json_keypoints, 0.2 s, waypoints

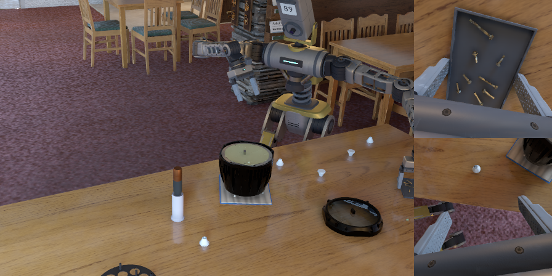R 452 -26 271, 8 49 -87, 99 -17 0, 100. L 331 671 14, 0 0 -100, 43 -90 0, 96. Base. Camera 2133 901 991, -75 -50 -44, -57 82 2
{"right": {"points": [442.7, -85.7, 374.6, 393.5, -16.4, 270.9, 511.5, -36.5, 270.5]}, "left": {"points": [331.4, 670.6, 134.4, 356.3, 618.2, 14.4, 306.6, 722.9, 14.4]}, "base": [0.0, 0.0, 0.000]}

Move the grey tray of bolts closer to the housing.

{"right": {"points": [442.2, -86.8, 374.9, 393.1, -17.3, 271.3, 511.0, -37.4, 271.0]}, "left": {"points": [332.9, 669.2, 155.4, 355.1, 621.2, 35.4, 310.6, 717.1, 35.4]}, "base": [0.0, -0.1, 0.000]}
